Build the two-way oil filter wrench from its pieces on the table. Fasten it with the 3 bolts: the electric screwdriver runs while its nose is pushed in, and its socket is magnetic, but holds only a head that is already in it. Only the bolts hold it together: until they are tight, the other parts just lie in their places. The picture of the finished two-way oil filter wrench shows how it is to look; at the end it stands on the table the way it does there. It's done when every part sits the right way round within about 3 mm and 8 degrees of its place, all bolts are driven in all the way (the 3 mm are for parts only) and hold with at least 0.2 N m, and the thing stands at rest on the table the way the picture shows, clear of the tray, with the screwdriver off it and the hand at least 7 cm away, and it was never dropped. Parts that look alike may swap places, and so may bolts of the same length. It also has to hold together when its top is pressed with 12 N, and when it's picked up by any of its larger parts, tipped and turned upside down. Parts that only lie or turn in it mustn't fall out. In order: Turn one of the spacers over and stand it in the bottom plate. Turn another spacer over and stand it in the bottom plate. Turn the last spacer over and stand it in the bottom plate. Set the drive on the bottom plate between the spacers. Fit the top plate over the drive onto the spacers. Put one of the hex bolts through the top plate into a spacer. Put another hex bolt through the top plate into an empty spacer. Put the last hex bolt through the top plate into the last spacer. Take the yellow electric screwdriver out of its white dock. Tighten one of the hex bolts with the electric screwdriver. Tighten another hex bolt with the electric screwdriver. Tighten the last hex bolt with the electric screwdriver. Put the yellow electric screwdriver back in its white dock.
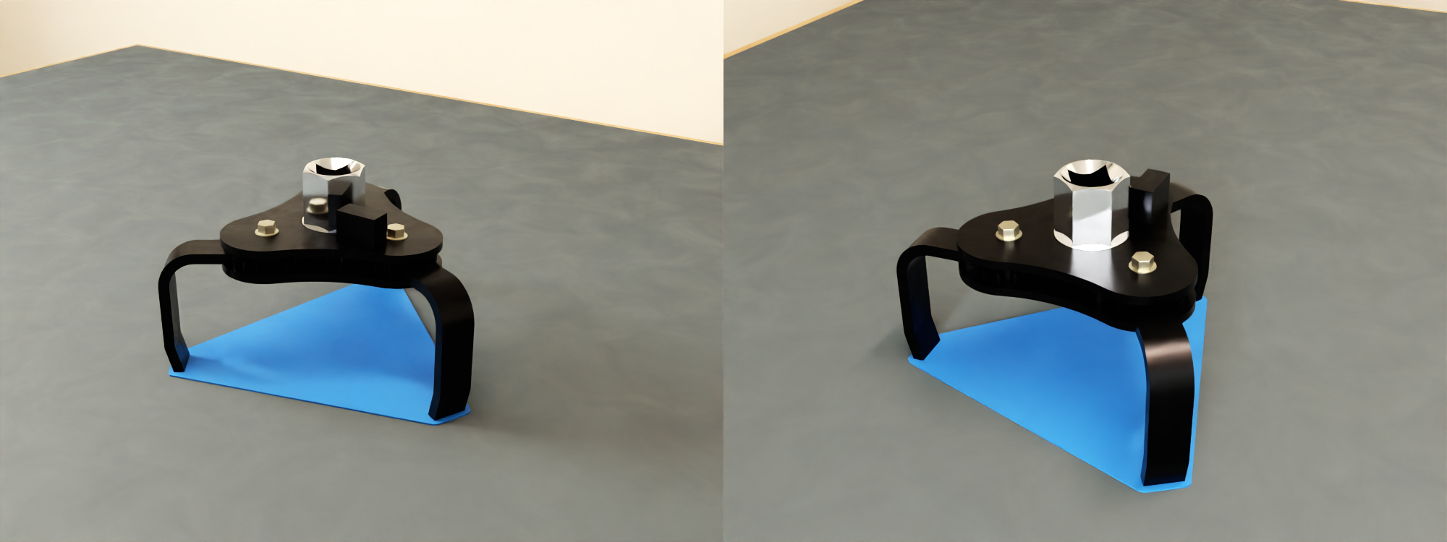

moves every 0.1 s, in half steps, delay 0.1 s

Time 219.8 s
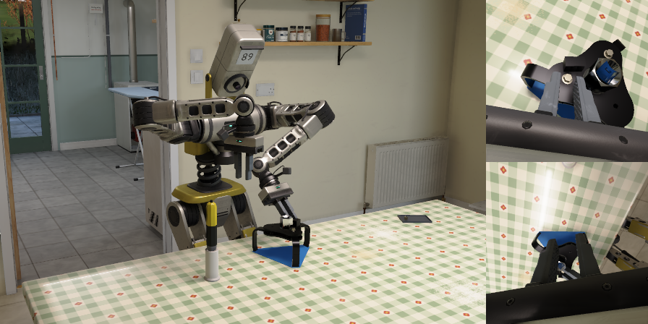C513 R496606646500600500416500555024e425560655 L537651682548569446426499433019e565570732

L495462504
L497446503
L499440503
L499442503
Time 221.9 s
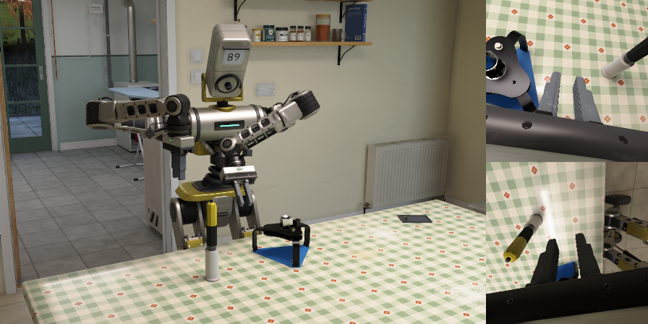C513 R444606648500600500446500584024e382563681 L496632665522569431405499469019e547559708

R544500491500490500500 L539500509500490500500 B500500485
R556498488500488500500 L547500512500488500500
R551500491500488500500 L543500509500488500500
R532500494500492500500 L527500507500492500500
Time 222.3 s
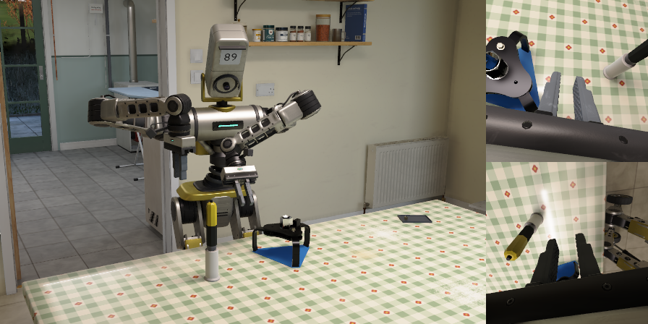C513 R452606646500600500441500581024e388561678 L502632667526569433407499464019e550558708

R514500496 L512500503
R504500498 L505500502
hold
L500500500
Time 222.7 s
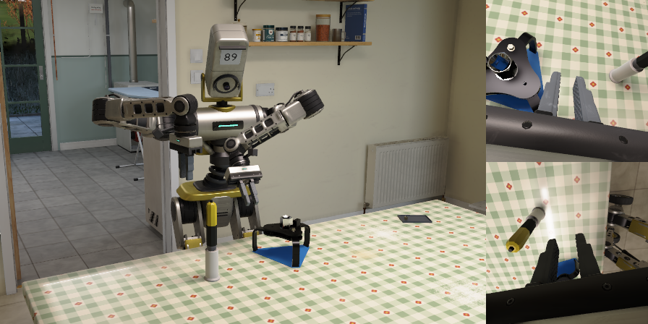C513 R454606646500600500440500580024e389560678 L504632667527569433407499462019e551558708

hold
hold
L500500500
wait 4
R500500500500500500505 L500500500500500500507
R507500492500502500500 L509502505501492502500
R517500484500506500512 L520504511503482503500
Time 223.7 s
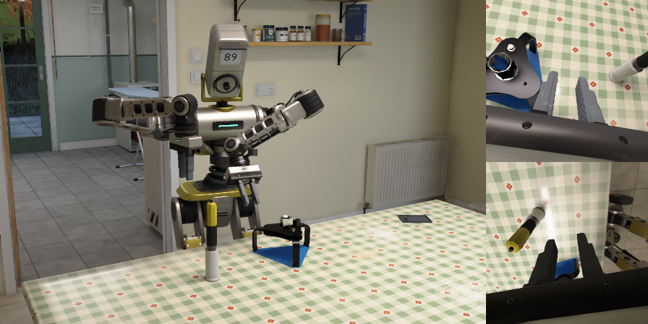C513 R454606645500600500441500580029e390560677 L505632668528569434408499460026e551558708

R530500469500512500500 L535508519509468505500
R543500454500520500505 L551510530512452508500
R555500442500524500500 L560512537513442510500
R560500438500526500505 L566514540512436512500
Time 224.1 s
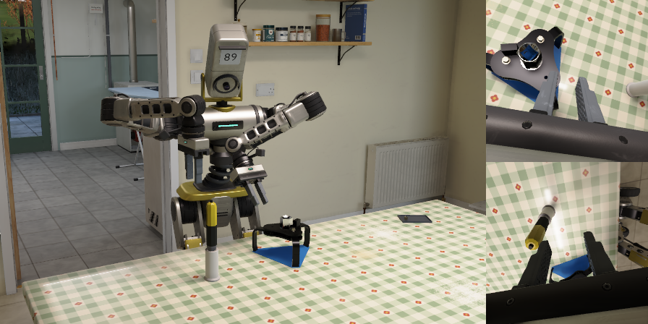C513 R463606636500600500452500588045e401559672 L515634674543576451426498432026e555560709

R553508448498522501500 L567516542511434515500
R541522460498518501500 L563514542509436516500
R524528476 L560514541509436516500
R510528489499504498500 L560514541507434516500
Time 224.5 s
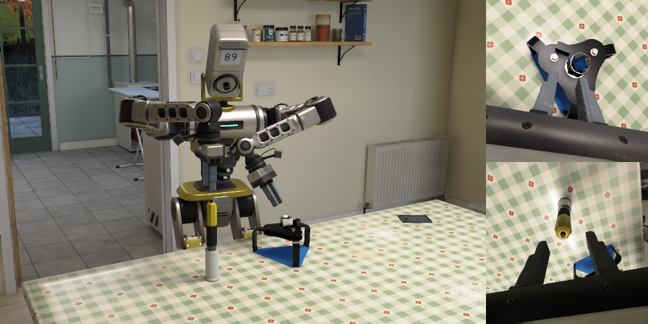C513 R472610627500600501464499593050e414561668 L529638683550584481468498405026e566565712

R503518497 L558512542504434518500
L557510540499436518500
L557512538499436518500
L555514539499436518500
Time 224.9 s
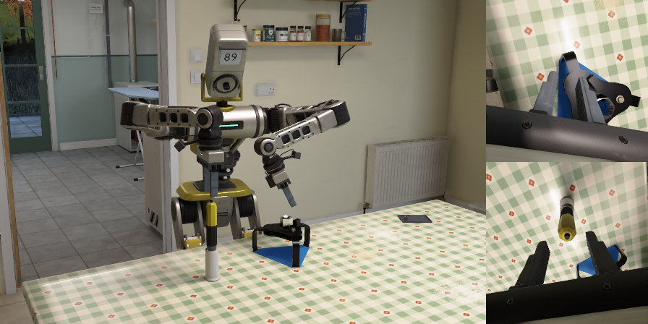C513 R472612626501600500465500593050e413562668 L542640692541591506518498402026e580569721

L557512538495436518500e562510564
L556512536491436515500
L554510533489436514500
L553512531489436516500
